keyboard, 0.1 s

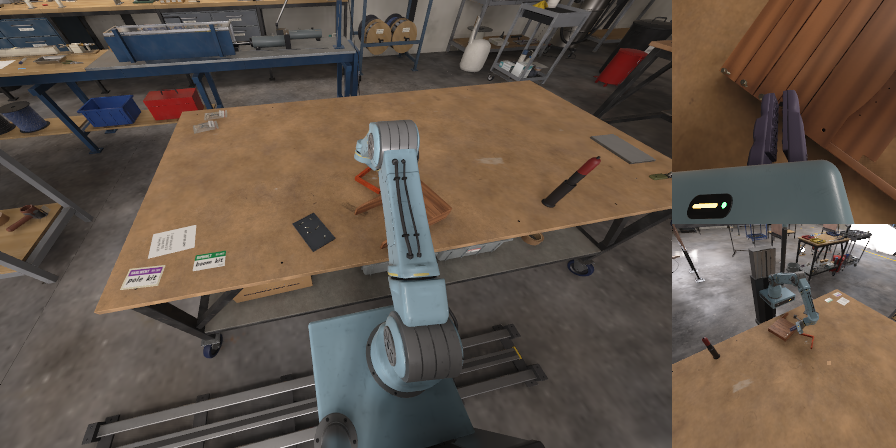R 264 596 657, 78 57 -26, -31 0 -95, 6. Base. Camera 674, 0 79 61, 100 0 0

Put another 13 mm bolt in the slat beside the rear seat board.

> a1 w1 x6
